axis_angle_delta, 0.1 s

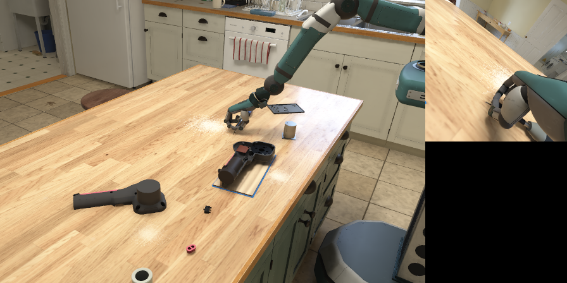R 665 268 10, 3 18 -98, 98 17 6, 0, tips 18 40 106, 19 50 107, 7 45 63. Base. Camera 85 1429 653, 44 -76 -47, -85 -52 4

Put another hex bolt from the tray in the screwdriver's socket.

position: 0.1 0.0 0.1; rotation: 0.30 -0.95 0.08 6.3; gripper: 0.1; thumb: 0.0 0.4 -0.2; index: 0.0 -0.3 -0.2; middle: 0.0 0.0 0.0
base: 0.0 0.0 0.0
